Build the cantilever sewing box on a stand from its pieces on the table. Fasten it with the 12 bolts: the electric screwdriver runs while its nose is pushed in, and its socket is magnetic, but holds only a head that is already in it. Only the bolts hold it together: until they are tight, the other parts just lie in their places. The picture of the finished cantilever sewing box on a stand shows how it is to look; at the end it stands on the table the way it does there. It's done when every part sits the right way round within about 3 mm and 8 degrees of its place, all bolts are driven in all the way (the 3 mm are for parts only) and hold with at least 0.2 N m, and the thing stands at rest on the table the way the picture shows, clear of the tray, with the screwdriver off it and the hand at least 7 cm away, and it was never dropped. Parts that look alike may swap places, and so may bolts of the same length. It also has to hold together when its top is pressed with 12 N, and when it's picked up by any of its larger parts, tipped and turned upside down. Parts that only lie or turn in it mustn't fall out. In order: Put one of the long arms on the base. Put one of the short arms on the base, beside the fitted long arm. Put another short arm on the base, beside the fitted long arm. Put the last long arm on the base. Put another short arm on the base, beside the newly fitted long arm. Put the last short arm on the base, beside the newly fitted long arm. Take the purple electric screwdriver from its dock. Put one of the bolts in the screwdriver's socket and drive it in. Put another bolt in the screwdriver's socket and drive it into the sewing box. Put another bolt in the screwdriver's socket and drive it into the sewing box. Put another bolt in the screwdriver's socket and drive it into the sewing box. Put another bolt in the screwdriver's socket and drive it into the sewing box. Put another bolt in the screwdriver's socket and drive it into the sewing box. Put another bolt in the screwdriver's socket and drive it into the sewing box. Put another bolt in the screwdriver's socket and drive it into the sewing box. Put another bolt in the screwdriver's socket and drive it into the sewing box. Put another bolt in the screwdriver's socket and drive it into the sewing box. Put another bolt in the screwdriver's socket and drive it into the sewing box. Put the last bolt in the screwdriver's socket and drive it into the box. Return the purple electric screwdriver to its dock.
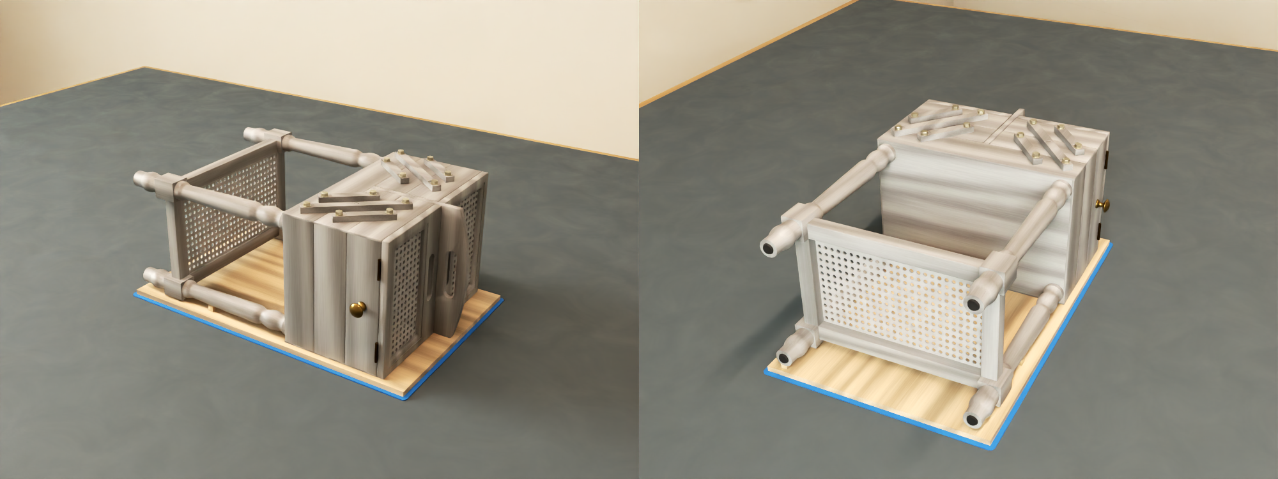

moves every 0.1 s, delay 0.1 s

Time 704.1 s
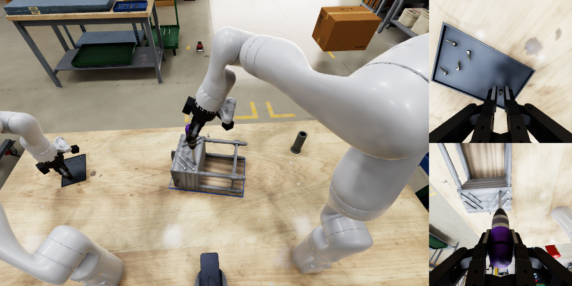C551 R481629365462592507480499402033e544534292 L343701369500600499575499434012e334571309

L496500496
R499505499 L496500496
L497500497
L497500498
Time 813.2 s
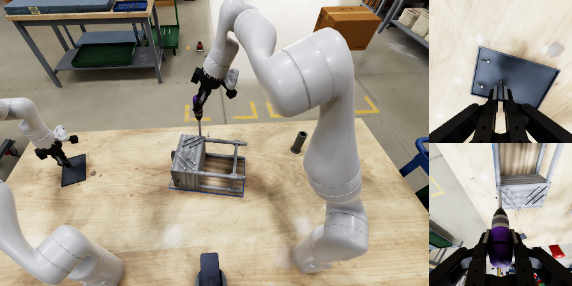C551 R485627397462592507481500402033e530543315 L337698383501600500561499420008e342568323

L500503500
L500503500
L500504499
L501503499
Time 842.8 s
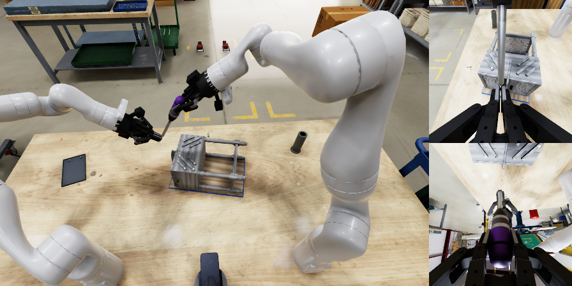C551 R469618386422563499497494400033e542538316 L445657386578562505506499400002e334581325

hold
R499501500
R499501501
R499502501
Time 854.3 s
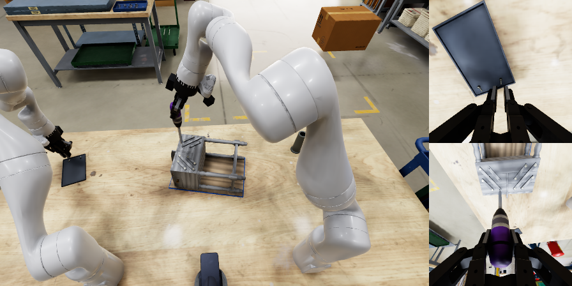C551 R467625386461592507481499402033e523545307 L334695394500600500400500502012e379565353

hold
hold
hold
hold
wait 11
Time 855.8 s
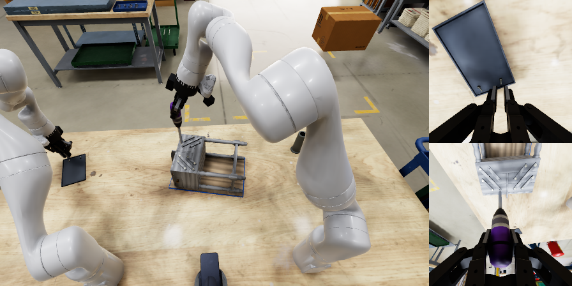C551 R467625386461592507481499402033e523545307 L334695394500600500400500502012e379565353

hold
hold
hold
hold
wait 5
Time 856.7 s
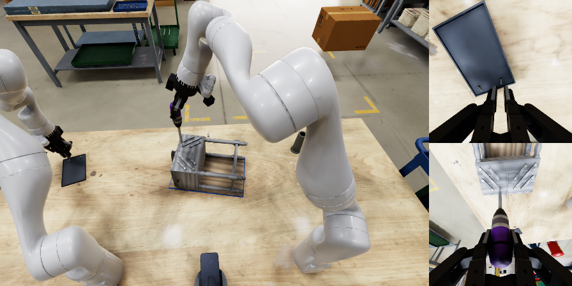C551 R467625386461592507481499402033e523545307 L334695394500600500400500502012e379565353

hold
hold
hold
hold
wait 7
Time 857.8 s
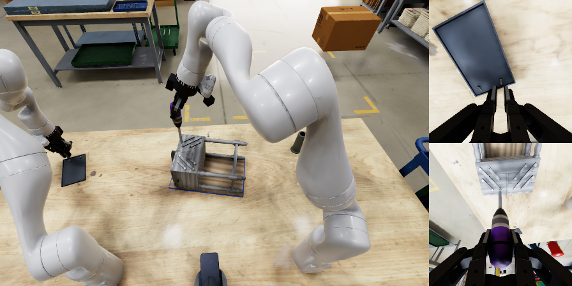C551 R467625386461592507481499402033e523545307 L334695394500600500400500502012e379565353

hold
hold
hold
hold
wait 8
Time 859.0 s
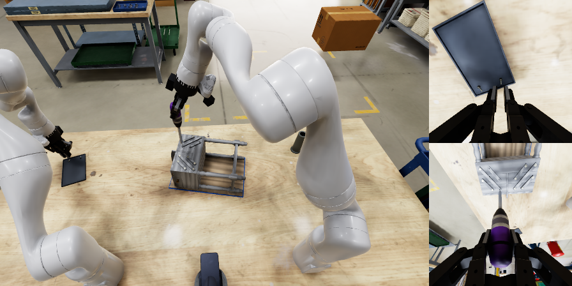C551 R467625386461592507481499402033e523545307 L334695394500600500400500502012e379565353

hold
hold
hold
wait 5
R501499500
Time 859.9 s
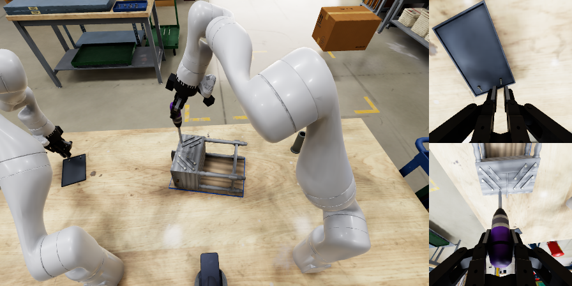C551 R467625386461592507481499402033e523545307 L334695394500600500400500502012e379565353

R502500500 L500502498500499500500
R502501500 L500505496500498500500
R502502499 L500507494500497500500
R501504499 L500508493500497500500
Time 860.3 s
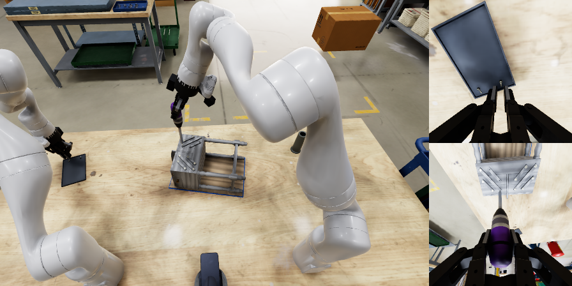C551 R467625386461592507481499402033e523545307 L334696393500600500400500500012e379565353

R501504500 L500507494500497500500
R500504500 L500506496
L500504498
R500500500500500499500 L499504499
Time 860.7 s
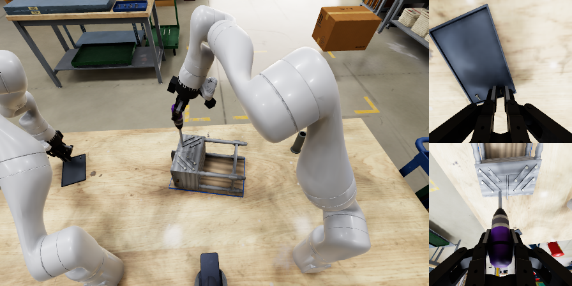C551 R468627386461592507481499402033e523545306 L334699391500600500400500497012e379566353

L499504500
L499504500
L500503501
L500503501
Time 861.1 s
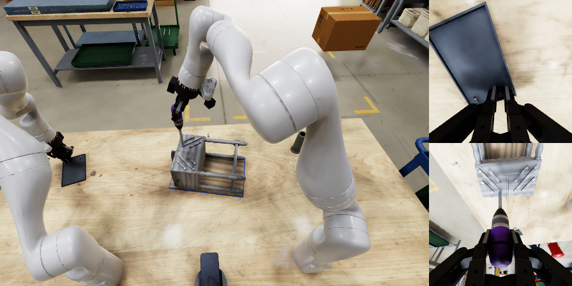C551 R468627386461592507481500402033e522545306 L333700391500600500400500497012e378567354

L500503500
L500502500
hold
hold
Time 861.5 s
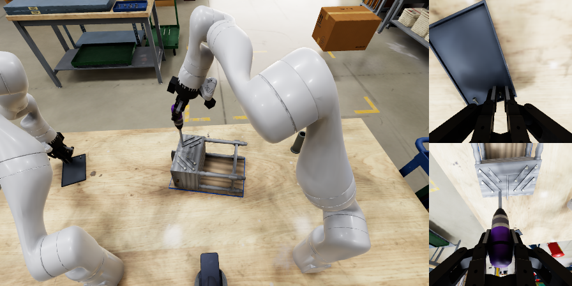C551 R468627386461592507481500402033e522545306 L333701391500600500400500497012e378567354

hold
hold
hold
hold
hold
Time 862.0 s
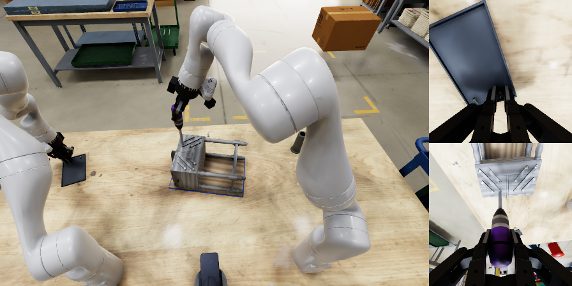C551 R468627386461592507481500402033e523545306 L333701391500600500400500497012e378567354

hold
hold
L501502500500500500494
R500501500
R500502499
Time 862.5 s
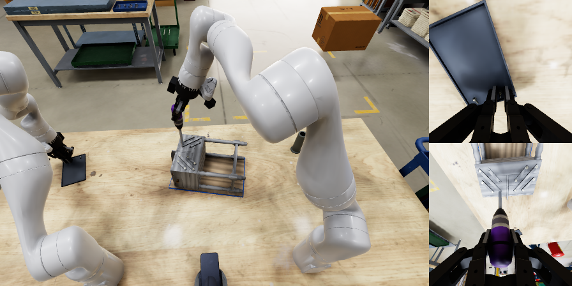C551 R468627386461592507481500402033e523545306 L333701391500600500400500497012e378567354

R500503499
R500504499
R500506499
R500507499 L500502500500500500497
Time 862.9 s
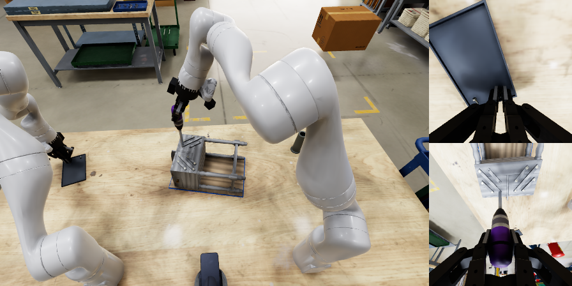C551 R468628386461592507481500402033e522545306 L334701391499600500400499497006e378567354

R499507499
L500501499
L501501498
L502500496
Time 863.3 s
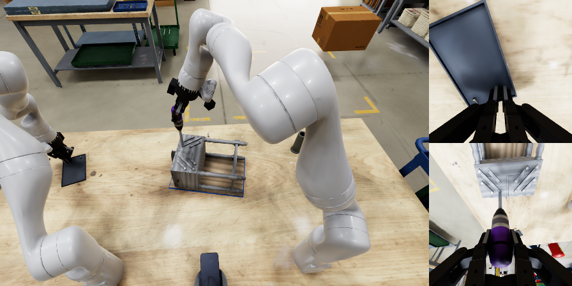C551 R467629386462592507481500402033e522545306 L334701391499600500400499497006e378567354

R500506498 L503500494
L503499494
R500505499 L503499495
R500505500 L503500496
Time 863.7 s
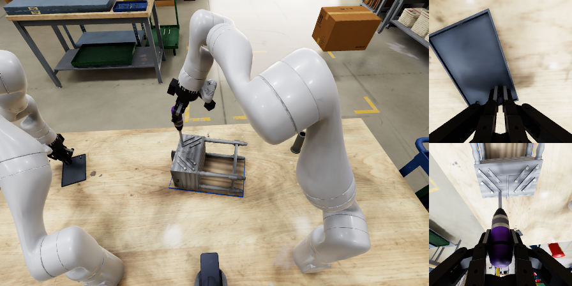C551 R467629386461592508481500402033e522545306 L335701388500600500400500497006e378566353

R501506500
R501506500 L501500499500500500506
R500505501 L501500500
hold
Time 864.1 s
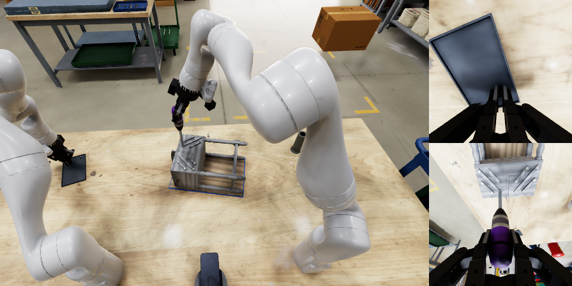C551 R468629386461592507481500402033e523545306 L335701387500600500400500497006e379565353

L500500500
R500505500
R499505500
hold
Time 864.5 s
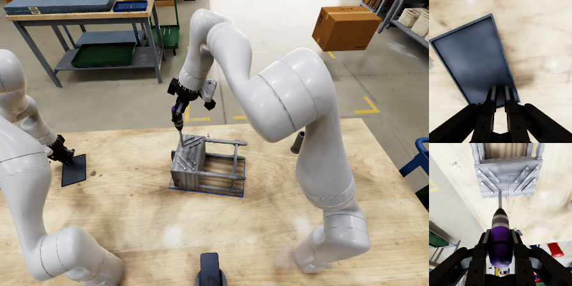C551 R467629386461592507481499402033e522546307 L335701387499600500400500497012e379565353

hold
R500506499
L500500501
L500499502
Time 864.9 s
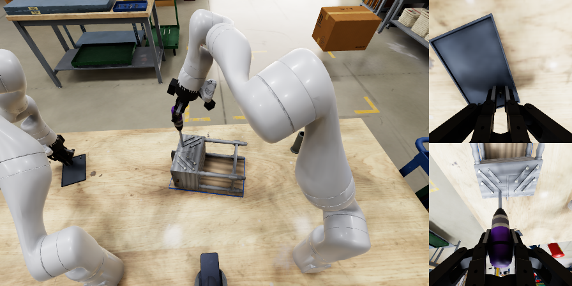C551 R467629386462592507481500402033e522546307 L335701387500600500400500497012e379565353

L500499504
R500506500 L500499505
L499500506
L499501505
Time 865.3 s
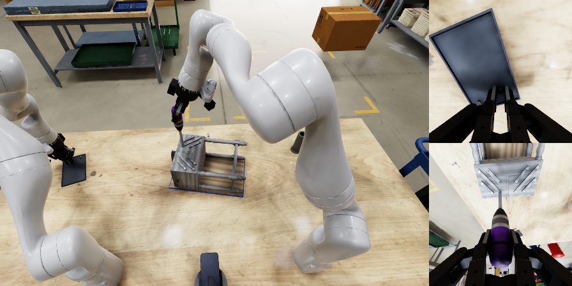C551 R467629386462592507481500402033e522546307 L335701389500600500400500497012e379566353

L500501505
L501501504
L500501502
L500502500
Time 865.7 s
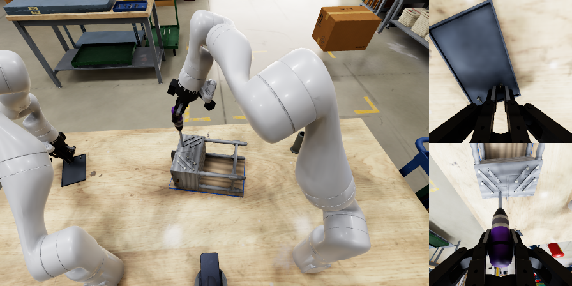C551 R467629386461592507481500402033e522546307 L335701391499600500400499497012e379567354

R501505499
L500501501500500500494
L500501501500500500494
R499505500 L500501501500500500494
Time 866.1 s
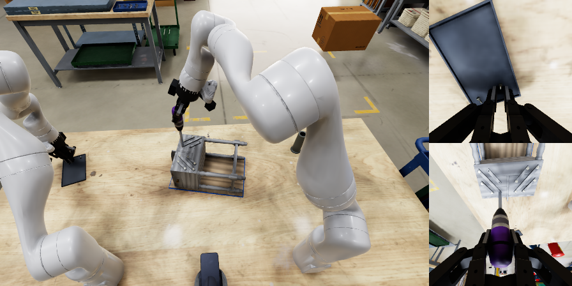C551 R468629386461592507481500402033e523545306 L335701391500600500400500497012e379567355

L500501500500500500491
hold
hold
hold
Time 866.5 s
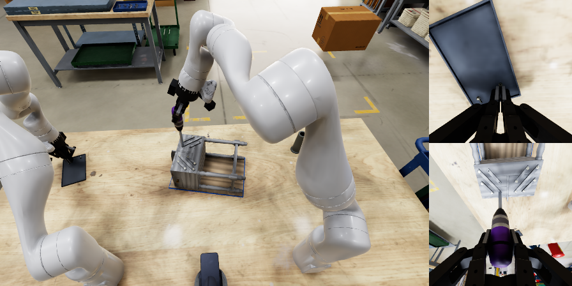C551 R467629386461592507481500402033e522546307 L335701391500600500400500497002e379567355

R500505500
hold
hold
hold
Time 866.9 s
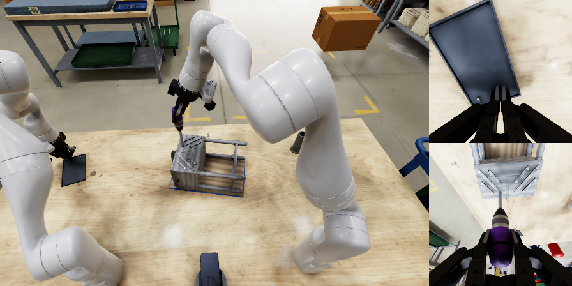C551 R468629386461592507481500402033e522546307 L335701391500600500400500497002e379567355

hold
hold
hold
hold
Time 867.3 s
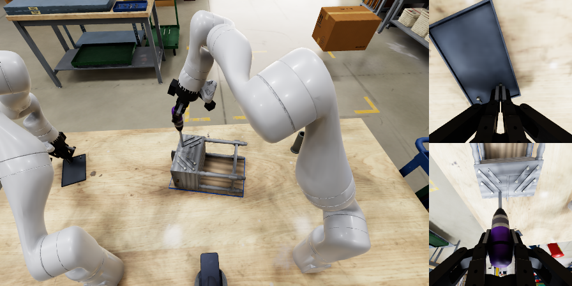C551 R468630386461592507482500402033e522546307 L335701391500600500400500497002e379567355

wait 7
R500505500
hold
hold
R500505499
hold
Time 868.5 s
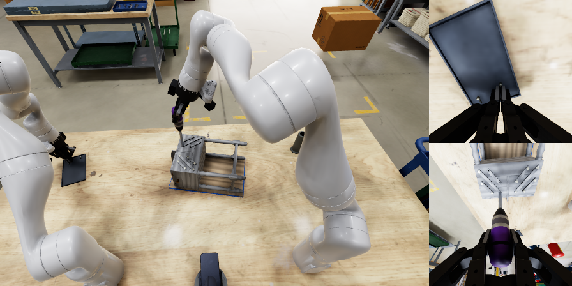C551 R468630386461592507481500402033e522546307 L335701391500600500400500497002e379567355

hold
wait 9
R499503500 L500498500
R499501500 L501494500
R499497500 L503488501500503499500
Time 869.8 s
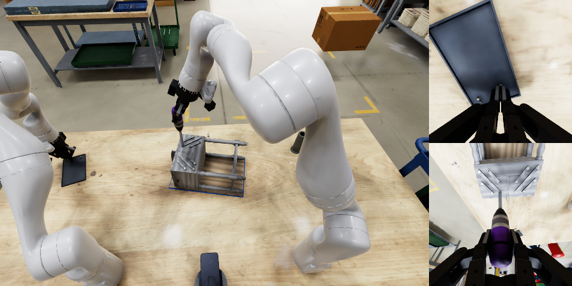C551 R467629386461592507481500402033e522546307 L335701391500600500400500497002e379567355

R500493499 L506484500500508498500
R500487499e500500498 L511483499501516497500
R500481499 L517483499502523496500
R501486500 L524486498502530494500e484485476
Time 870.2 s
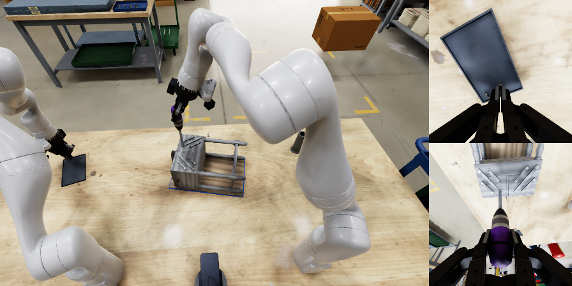C551 R467627386462592508481500402033e522545306 L338695391502600500400502509002e380563351

R501492501 L529490497502533494500e476488472
L527491497504533494500
R501497500 L527491498504532494500
R500499499 L526492497504531494500
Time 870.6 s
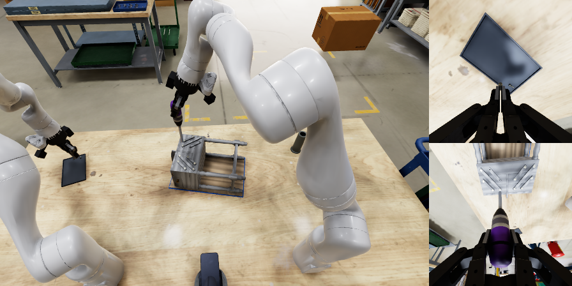C551 R468623386462592507481500402033e523545306 L349690390511599502416508553002e373557341

L526492499506531494500
L525492499506531494500
L526492499507530494500
L526490501508530494500
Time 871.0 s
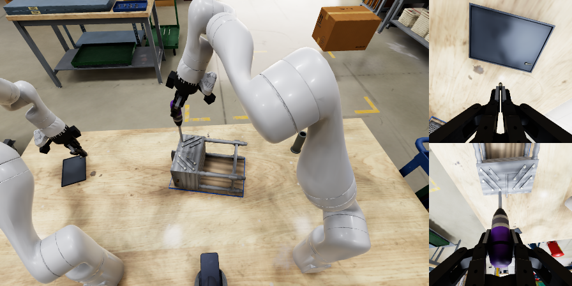C551 R468623386462592507481500402033e523545306 L360687388520598502449509586002e370555336

L525490500508530494500e487499487
L526490499508530494500
L526490499509530494500
L525491500511529494500
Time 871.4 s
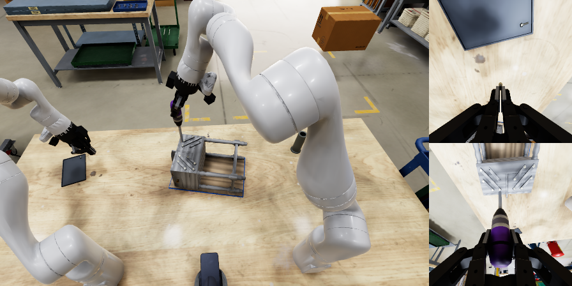C551 R468623386462592507481500402033e523545306 L371682388529596502492500600002e366554330

L525492500511529494500
L526491500512530494500
L528491499513530494500
L527491498514529495500e485504489
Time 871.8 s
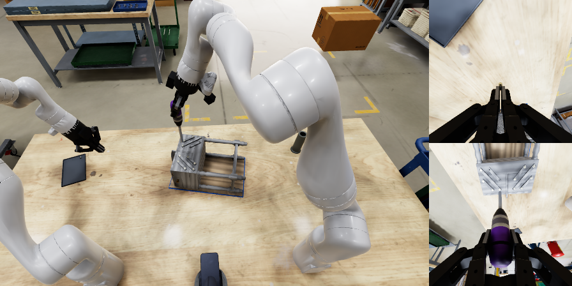C551 R468623386462592507481500402033e523545306 L382678388538593503535483592002e361554326

L528492499514529494500
L527491499515529494500
L527491497516530494500
L527490498517530494500
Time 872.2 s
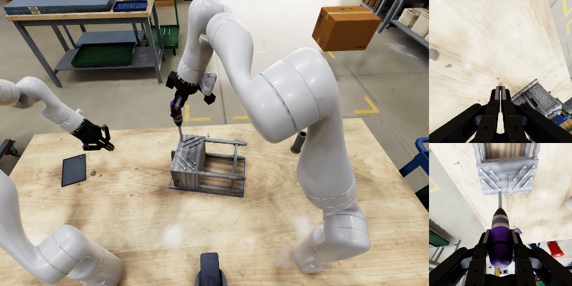C551 R468623386462592507481500402033e523545306 L393675387546589504568462563002e355556322

L528491499518530494500
L529492499519530494500
L529491500520529494500e479517495
L530489500521529494500
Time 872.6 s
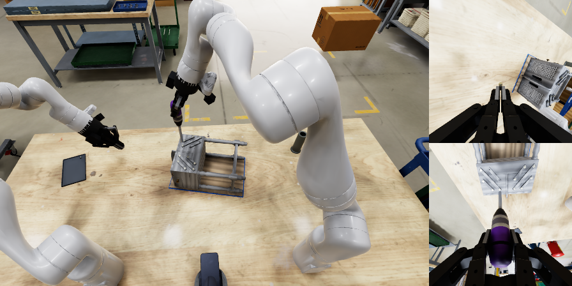C551 R468623386462592507481500402033e523545306 L405671387555583504582445516002e348560320

L531488499522529494500
L532488499523529494500
L532489499524529494500
L533488499525529494500
